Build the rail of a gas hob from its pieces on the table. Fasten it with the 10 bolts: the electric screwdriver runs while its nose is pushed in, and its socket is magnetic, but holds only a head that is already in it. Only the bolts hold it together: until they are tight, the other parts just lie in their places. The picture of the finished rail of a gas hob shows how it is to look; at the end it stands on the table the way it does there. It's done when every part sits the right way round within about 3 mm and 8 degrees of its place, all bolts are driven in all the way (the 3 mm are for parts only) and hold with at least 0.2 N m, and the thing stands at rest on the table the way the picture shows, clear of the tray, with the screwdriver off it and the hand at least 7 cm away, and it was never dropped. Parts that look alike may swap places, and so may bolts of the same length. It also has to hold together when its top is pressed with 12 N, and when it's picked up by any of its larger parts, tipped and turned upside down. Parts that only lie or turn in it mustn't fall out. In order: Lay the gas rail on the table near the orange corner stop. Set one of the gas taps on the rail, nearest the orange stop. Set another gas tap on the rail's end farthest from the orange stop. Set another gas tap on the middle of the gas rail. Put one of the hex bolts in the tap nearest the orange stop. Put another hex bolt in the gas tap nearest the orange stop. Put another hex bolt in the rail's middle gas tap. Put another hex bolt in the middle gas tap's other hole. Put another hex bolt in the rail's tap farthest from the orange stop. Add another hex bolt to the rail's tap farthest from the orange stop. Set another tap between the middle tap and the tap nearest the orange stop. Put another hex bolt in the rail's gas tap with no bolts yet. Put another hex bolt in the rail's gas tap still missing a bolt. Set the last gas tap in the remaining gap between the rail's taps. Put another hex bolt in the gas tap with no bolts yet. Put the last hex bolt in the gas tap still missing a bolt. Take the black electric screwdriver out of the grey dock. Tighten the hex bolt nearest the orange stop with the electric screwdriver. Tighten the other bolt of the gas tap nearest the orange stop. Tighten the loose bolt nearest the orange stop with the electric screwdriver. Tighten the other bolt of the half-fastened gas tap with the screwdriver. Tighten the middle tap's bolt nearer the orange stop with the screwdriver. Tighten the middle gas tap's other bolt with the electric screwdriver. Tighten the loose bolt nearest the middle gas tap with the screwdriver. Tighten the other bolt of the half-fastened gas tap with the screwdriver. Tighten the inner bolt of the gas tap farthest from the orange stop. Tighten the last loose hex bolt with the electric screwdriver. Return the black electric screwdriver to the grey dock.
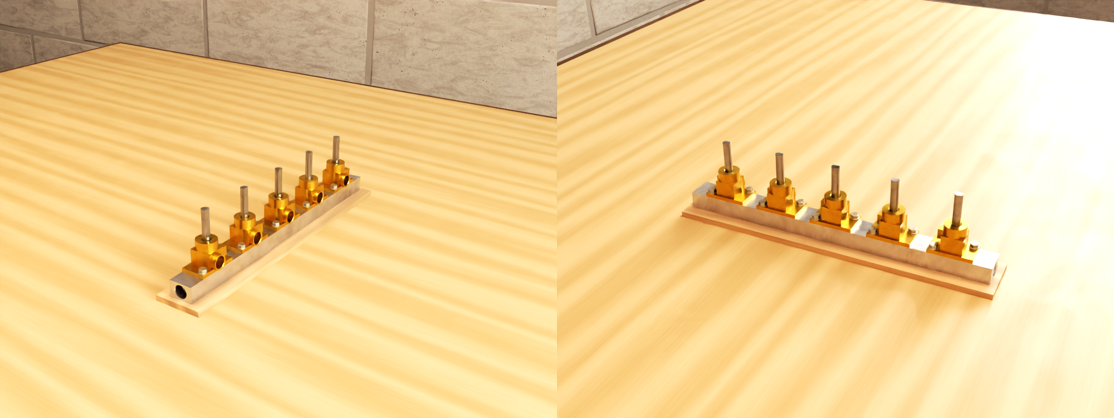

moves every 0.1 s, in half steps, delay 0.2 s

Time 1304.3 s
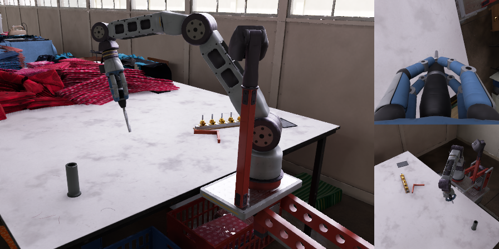C519 R437584566524594477534470411004t519490646i518510645m482510645r482489646e513518554

R446484405510486516500i508478488m508478488r508524487
R446488407510486516500i508478488m508478488r508523487
R446486405510488514500i508478488m508478488r508523487
R446488405508488514500i508478488m508478488r508523487
R446490405508488514500i508478488m508478488r508523487
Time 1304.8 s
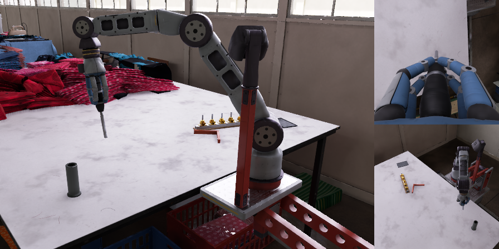C519 R422580540512599488549484414004t519490646i518510645m482510645r482489646e510518541

R446492409510490512500i508478488m508478488r508523487
R446498413510490510500i508478488m508478488r508523487
R456514427506492510500i508478488m508478488r508523487
R471532447504494508500i508478488m508478488r508523487
R485540470504496506500i508478488m508478488r508523487
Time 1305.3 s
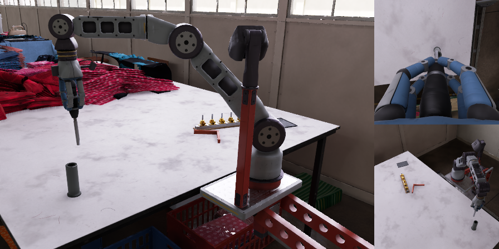C519 R407579516503600498558497419004t519490646i518510645m482510645r482489646e500526528

R496540488i508478488m508478488r508523487
R502524498i508478488m508478488r508523487
Ri508478488m508478488r508523487
Ri508478488m508478488r508523487
Ri508478488m508478488r508523487
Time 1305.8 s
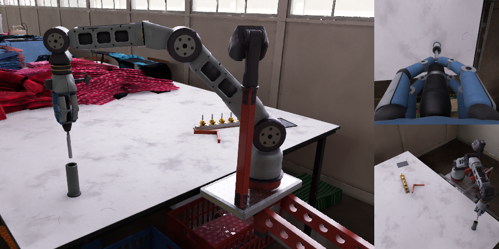C519 R404588511500600501560501420004t519490646i518510645m482510645r482489646e499528524

Ri508478488m508478488r508523487
Ri508478488m508478488r508523487
Ri508478488m508478488r508523487
Ri508478488m508478488r508523487
Ri508478488m508478488r508523487
Ri508478488m508478488r508523487
Ri508478488m508478488r508523487
Ri508478488m508478488r508523487
Ri508478488m508478488r508523487
Ri508478488m508478488r508523487
Ri508478488m508478488r508523487
Ri508478488m508478488r508523487
Ri508478489m508478488r508523488
Ri508478489m508478488r508523488
Ri508478488m508478488r508523487
R500500500i508478488m508478488r508523487
R500508500i508478488m508478488r508523487
R502518500i508478488m508478488r508523487
R502524500i508478488m508478488r508523487
R500526500i508478488m508478488r508523487
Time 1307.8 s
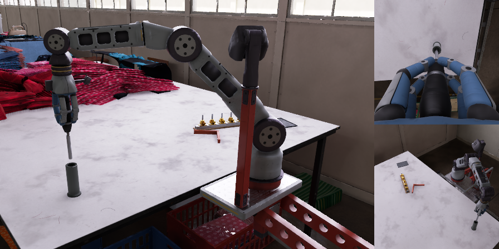C519 R404590511499600500560501420004t519490646i518510645m482510645r482489646e499528524

R500534500500498500500i508478488m508478488r508523487
R500544500i508478488m508478488r508523487
R502556500i508478488m508478488r508523487
R502564500i508478488m508478488r508523487
R502564498i508478488m508478488r508523487
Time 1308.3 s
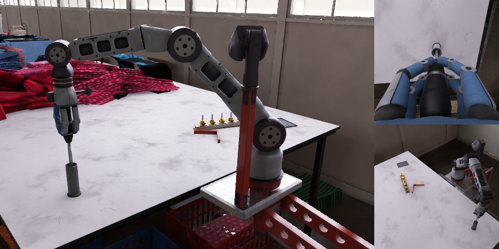C519 R404600511499600500561501421004t519490646i518510645m482510645r482489646e499528524

R500560498i508478489m508478488r508523488
R500546500i508478489m508478488r508523488
R500534500i508478488m508478488r508523487
R500520500i508478488m508478488r508523487
R500512500i508479488m508478488r508523488
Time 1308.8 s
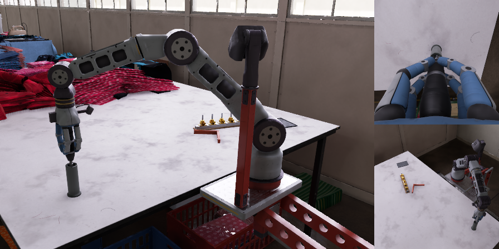C519 R404615511499600500561501421004t519490646i518510645m482510645r482489646e497530524

R500506500i508479488m508478488r508523488
R500504500i508478488m508478488r508523488
Ri508478489m508478488r508523488
Ri508479488m508478488r508523487
Ri508479488m508478488r508523487
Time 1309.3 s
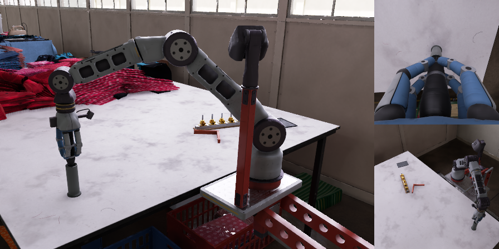C519 R404619511499600500561501421004t519490646i518510645m482510645r482489646e496531524

Ri508478488m508478488r508523488
Ri508478488m508478488r508523488
R500500500i508479488m508478488r508523488
R500502500i508479488m508478488r508523488
R500504500i508479489m508478488r508523488
R500506500i508478489m508478488r508523488
R500506500i508478488m508478488r508523488
R500506500i508478488m508478488r508523488
R500506500i508478488m508478488r508523488
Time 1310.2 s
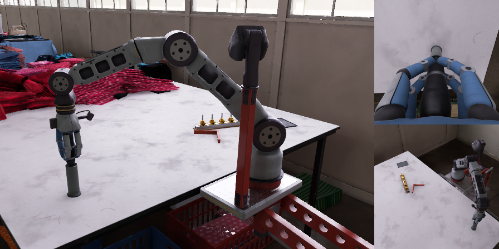C519 R404620511499600500561501421004t519490646i518510645m482510645r482489646e495531524

R500506500i508478488m508478488r508523488
R500504500i508479488m508478488r508523488
Ri508479488m508478488r508523488
R500502500i508479488m508478488r508523488
Ri508479489m508478488r508523488
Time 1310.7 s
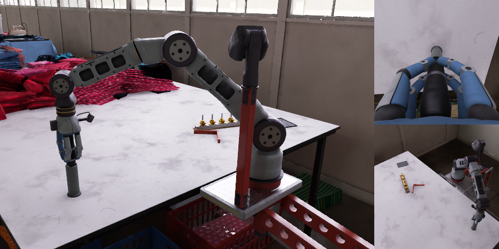C519 R404622511499600500561501421004t519490646i518510645m482510645r482489646e495532524

Ri508479489m508478488r508523488
Rt498515492i506479489m506478488r506523488
Rt499507497i503490496m503489496r503511496
Rt500499500i500499500m500500501r500500501
Ri500501500m500501500r500499500
hold
Rt499499499i500501499m500501499r500499499
Rt499498500i500502500m500502500r500499500
Rt499494500i500507500m500506500r500494500
R500502500t499489501i500513501m500512501r500488501
Rt499484501i500518501m500518501r500483501
Rt499484501i500517501m500516501r500482500
Rt500489500m500512500r500488500
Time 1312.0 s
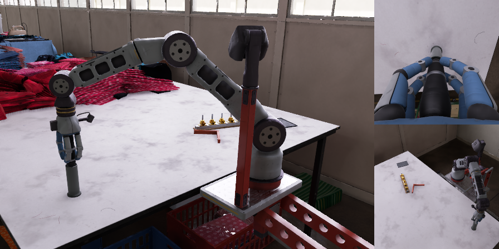C519 R404622511499600500561501421018t519482646i518516645m482516646r482483646e495532524

Rt500495500m500506500r500495500
hold
hold
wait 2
R500494500
R500482500
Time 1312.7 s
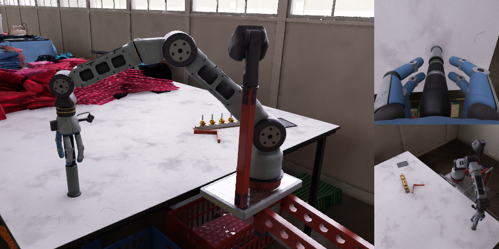C519 R404622511499600500561501421050t518467647i518533646m482533646r482467647e495532524

R500464500
R500448500
R500434500
R500428500
R500424500
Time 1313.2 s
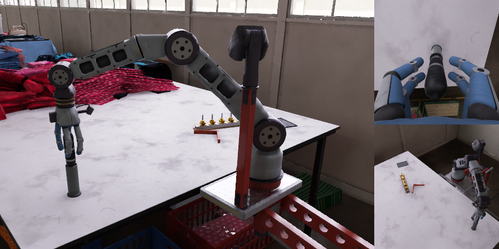C519 R404613511499600500561501421050t518467647i518533646m482533646r482467647e497530524

R500424498
R500426498
R498432498
R498442500
R500458500
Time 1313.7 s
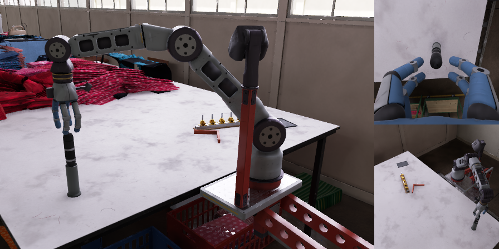C519 R404593510499600500561501421050t518467647i518533646m482533646r482467647e499528524

R500474502
hold
R500498500
hold
R500500500
